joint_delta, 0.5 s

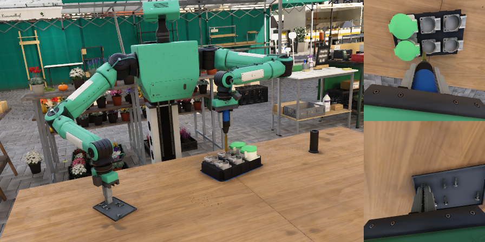R joints 37 54 -51 89 -119 82 -92, 567 -416 15, 0 0 -100, 88 48 0, 3. L joints 79 44 -90 124 79 -88 80, 451 151 197, 0 0 -100, 0 -100 0, 36. Torso joints 676. Base. Camera 1671 -445 600, -92 29 -27, 32 94 -7

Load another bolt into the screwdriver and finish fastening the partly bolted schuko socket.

R499499499497499499499497 L490499495497487507499464 B500500500
